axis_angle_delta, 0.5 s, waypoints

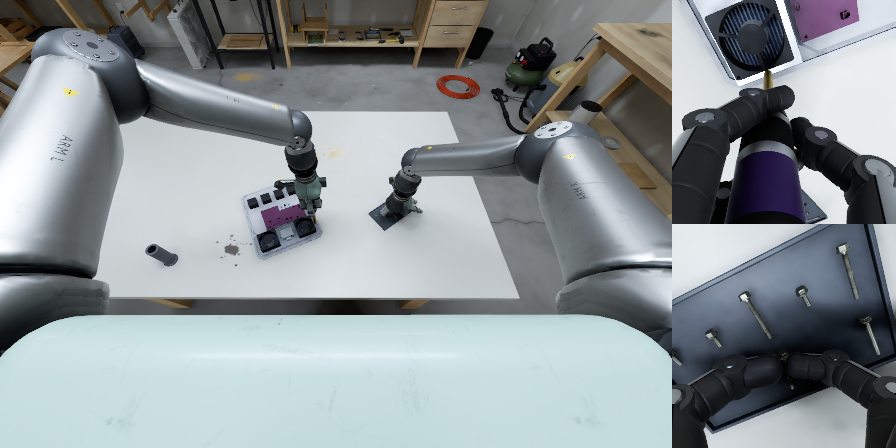R 591 -226 3, 10 -4 -99, 28 -96 7, 1, tips 0 -10 128, 23 101 130, 0 9 131, -23 102 129. L 555 76 134, 7 -4 -100, 100 0 7, 24, tips 0 11 144, 23 -3 147, 0 -31 146, -23 9 139. Base. Head 0 60. Camera 122 0 752, 50 0 -87, 0 -100 0

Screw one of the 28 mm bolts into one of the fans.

right position: 0.0 -0.1 -0.2; rotation: 0.61 -0.06 0.79 0.6; gripper: 0.0; thumb: 0.0 0.3 -0.1; index: 0.0 -0.1 0.1; middle: 0.0 -0.7 -0.3; ring: 0.0 -0.3 0.3
left position: 0.2 0.1 0.1; rotation: 0.48 0.87 0.11 0.1; gripper: 0.9; thumb: 0.0 -1.8 -0.9; index: 0.0 0.1 -0.1; middle: 0.0 2.7 -0.9; ring: 0.0 0.1 0.0
base: 0.0 0.0 0.0
